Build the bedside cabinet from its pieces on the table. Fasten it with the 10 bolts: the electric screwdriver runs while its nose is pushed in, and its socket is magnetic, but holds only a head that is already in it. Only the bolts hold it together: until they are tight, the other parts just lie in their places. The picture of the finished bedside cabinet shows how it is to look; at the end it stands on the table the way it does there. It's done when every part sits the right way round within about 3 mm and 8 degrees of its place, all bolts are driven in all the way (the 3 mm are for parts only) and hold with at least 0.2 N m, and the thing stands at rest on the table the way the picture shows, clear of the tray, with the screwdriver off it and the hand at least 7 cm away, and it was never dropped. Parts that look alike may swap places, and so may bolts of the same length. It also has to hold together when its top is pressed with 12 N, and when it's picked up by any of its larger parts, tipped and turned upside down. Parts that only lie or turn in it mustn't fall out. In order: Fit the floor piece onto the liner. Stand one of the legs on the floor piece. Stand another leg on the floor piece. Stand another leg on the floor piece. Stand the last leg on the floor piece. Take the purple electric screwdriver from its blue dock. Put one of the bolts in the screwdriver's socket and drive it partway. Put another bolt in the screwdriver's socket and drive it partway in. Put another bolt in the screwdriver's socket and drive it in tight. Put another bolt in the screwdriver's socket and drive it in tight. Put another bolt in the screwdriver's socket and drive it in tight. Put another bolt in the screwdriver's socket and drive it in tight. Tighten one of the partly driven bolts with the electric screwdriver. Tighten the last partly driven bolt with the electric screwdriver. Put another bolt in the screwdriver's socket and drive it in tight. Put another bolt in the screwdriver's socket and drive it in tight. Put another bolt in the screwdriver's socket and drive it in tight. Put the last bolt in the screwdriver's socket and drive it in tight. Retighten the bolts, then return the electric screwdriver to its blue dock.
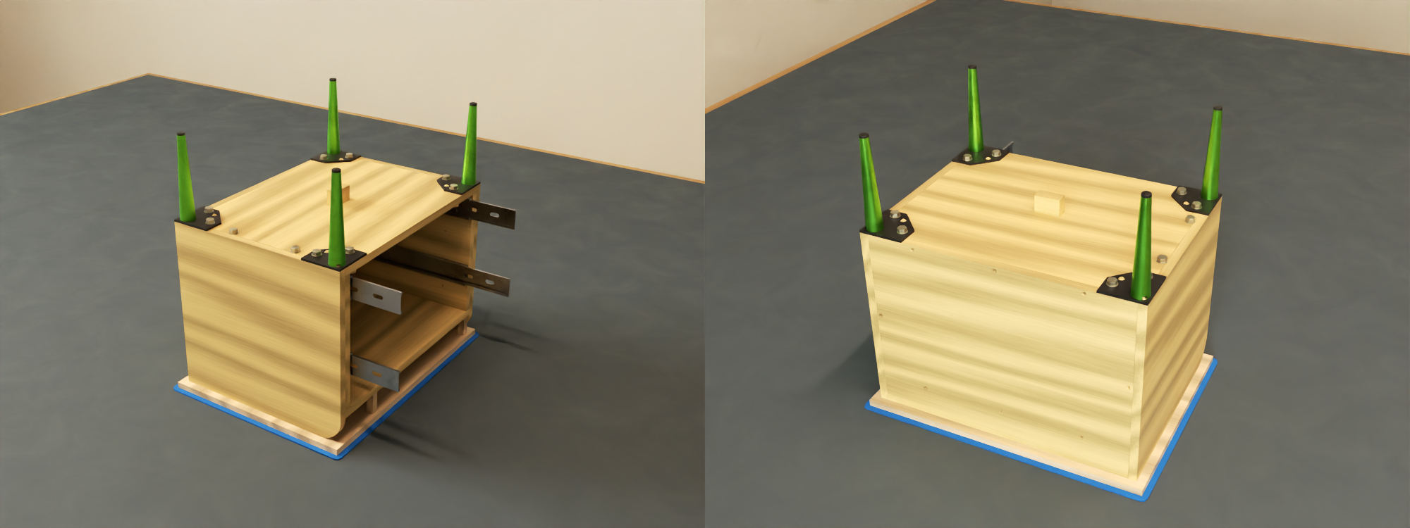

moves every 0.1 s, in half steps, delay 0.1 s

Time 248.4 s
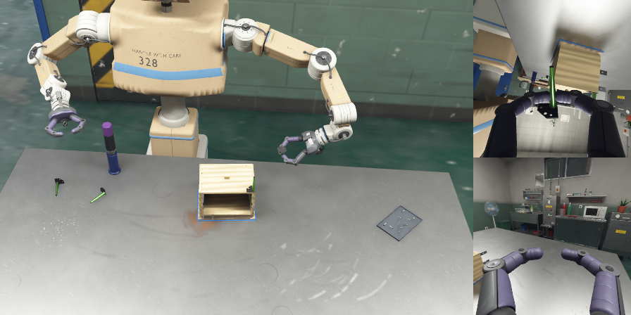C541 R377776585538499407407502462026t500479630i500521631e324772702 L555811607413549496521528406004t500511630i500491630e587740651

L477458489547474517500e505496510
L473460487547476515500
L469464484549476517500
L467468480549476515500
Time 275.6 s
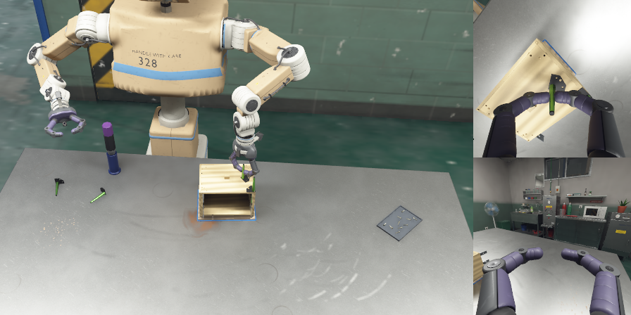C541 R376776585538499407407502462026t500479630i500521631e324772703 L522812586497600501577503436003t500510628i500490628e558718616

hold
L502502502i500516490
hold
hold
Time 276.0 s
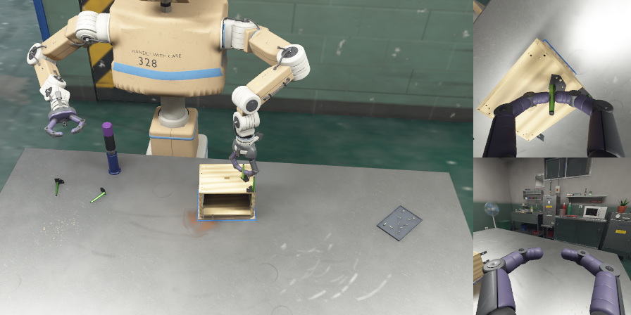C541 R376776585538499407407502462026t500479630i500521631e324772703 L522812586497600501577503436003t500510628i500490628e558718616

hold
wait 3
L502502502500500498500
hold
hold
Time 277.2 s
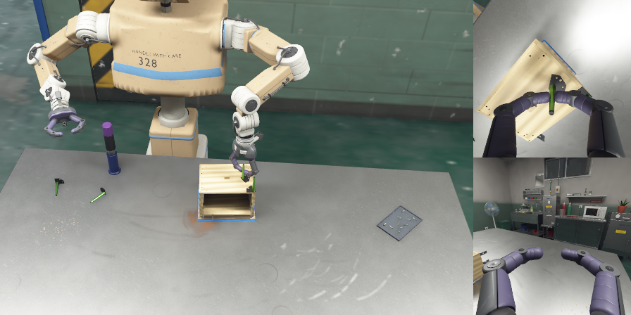C541 R376776585538499407407502462026t500479630i500521631e324772702 L522811586497600501575503433003t500510628i500491628e557718615

L500460504500560500500
L500458504500564500500e494464504
L500456502500566500500
L502458502500564500500
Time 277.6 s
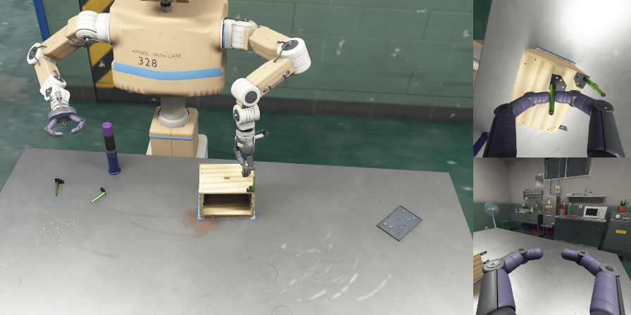C541 R376776585538499407408502462026t500479630i500521631e324772703 L523804585498600502541503409003t500510628i500491628e557712617

L505466510502564500500
L507478518502564500500
L511490525500564500500
L514498533500564500500
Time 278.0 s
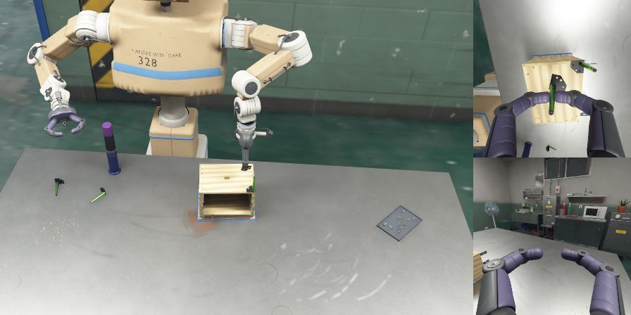C541 R376776585538499407407502462026t500479630i500521631e324772703 L524798586500600503496503400003t500510628i500491628e558707619

L516502537500564500500
L516504539502566500500e519494517
L516504537502564500500
L516502537500564500500
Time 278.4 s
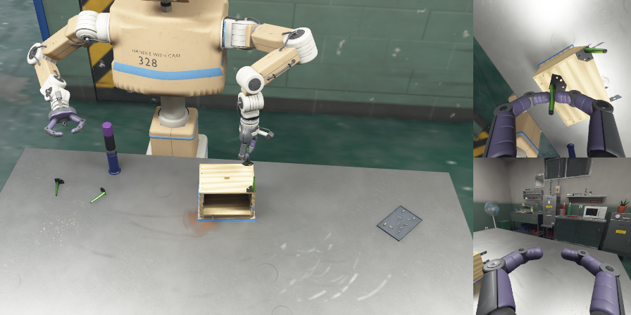C541 R376776585538499407407502462026t500479630i500521631e324772703 L526799592501600503452504412003t500510628i500491628e562706622

L516500537500564500500t500491495i500517488
L514506535502562500500
L512520527502560500500
L507532518500556502500
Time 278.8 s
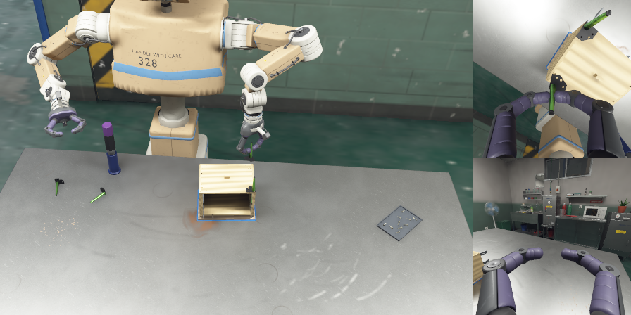C541 R376776586538499407408502462026t500479630i500521631e324772703 L528801598503600503419504442003t500510628i500491628e567706626

L502538508500550502500e506530492
L502534502500538500500
L502520500500520500500
hold
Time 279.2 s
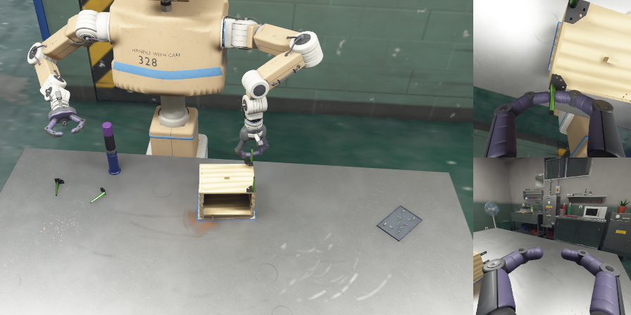C541 R376776585538499407408502462026t500479630i500521631e324771703 L528808599503600503404504471003t500510628i500491628e568711625

hold
hold
hold
hold
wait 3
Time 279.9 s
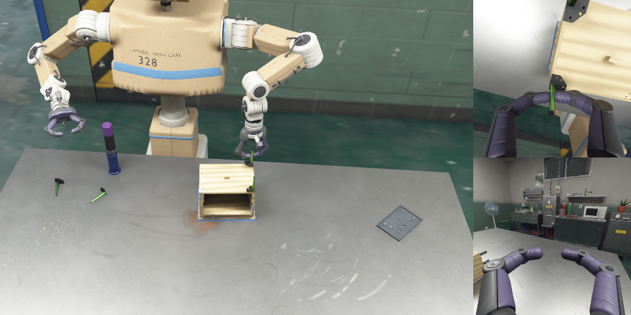C541 R376776585538499407407502462026t500479630i500521631e324771703 L528808599503600502404504471003t500510628i500491628e568712625

Lt500491496
hold
Li500517487
Lt500491495
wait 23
Lt500491496
hold
hold
hold
Lt500491495
hold
hold
hold
hold
hold
hold
hold
Li500517486
hold
hold
hold
hold
hold
hold
hold
hold
hold
hold
L500500502
L500504502500500496500
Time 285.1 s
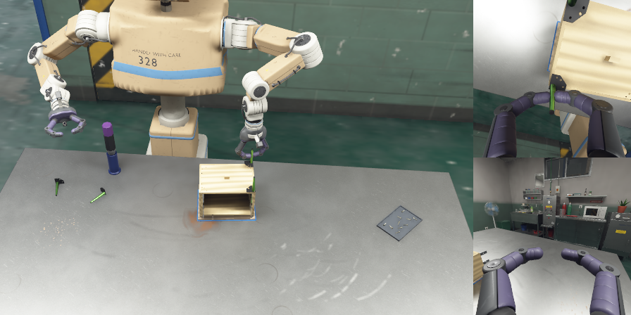C541 R376776585538499407407502462026t500479630i500521631e324771703 L528808599503600502404504471003t500510629i500491628e568712625

L500506502
L500506502500500496500
L500506502500500496500
L500506502
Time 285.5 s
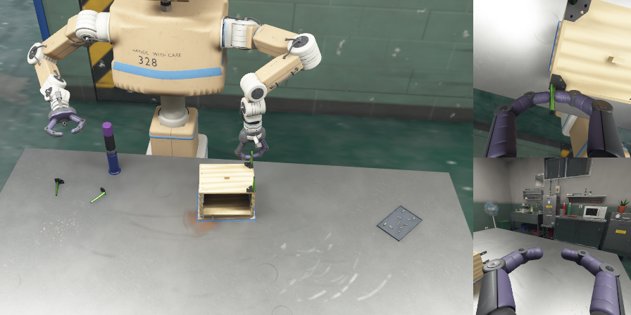C541 R376776585538499407407502462026t500479630i500521631e324771703 L528810599506600503404506471003t500510629i500491628e566712623

L500504502
L502502502
hold
L500500502
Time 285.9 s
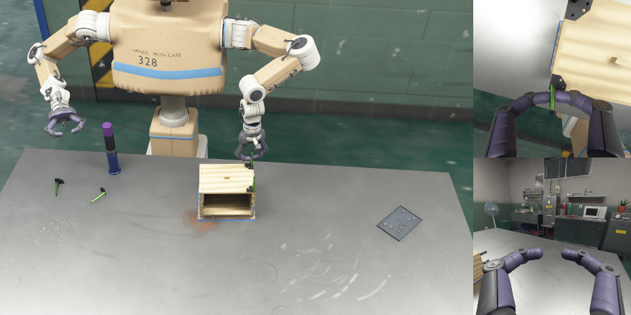C541 R376776585538499407407502462026t500479630i500521631e324771703 L528811599507600503405507471003t500510629i500491628e565713622

L500502502
Lt500491496
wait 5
L500498504
hold
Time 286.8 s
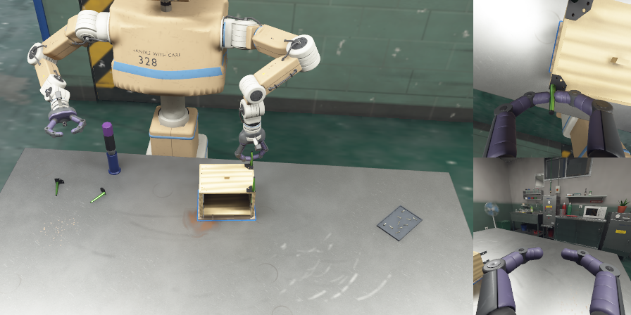C541 R376776585538499407407502462026t500479630i500521631e324771703 L528811599506600503405507471003t500510629i500491628e565713622

hold
L500500502
hold
hold
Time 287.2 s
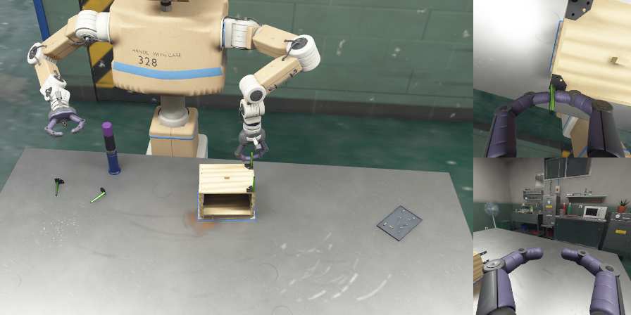C541 R376776585538499407407502462026t500479630i500521631e324771703 L528811599506600503405507471003t500510629i500491628e566713622

hold
hold
Le525580509
hold
hold
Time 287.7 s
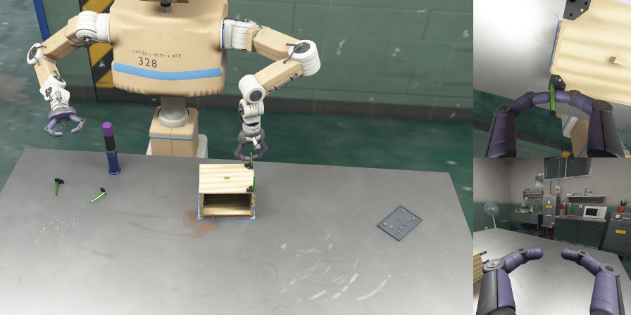C541 R376776585538499407407502462026t500479630i500521631e324772702 L528811599506600502405506471003t500510629i500490627e567718623

hold
hold
hold
hold
hold
